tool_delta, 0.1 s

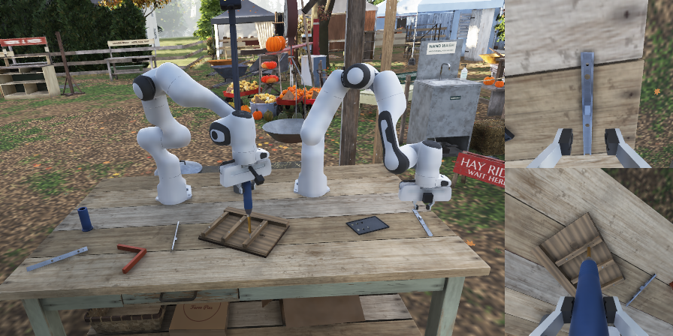R -48 546 1140, 1 100 0, -86 0 -51, 32. L 684 736 1273, 0 100 0, 99 0 -12, 36. Camera 798, -2 38 93, 100 5 0

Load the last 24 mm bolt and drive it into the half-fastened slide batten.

R500500502500500500469 L500500500
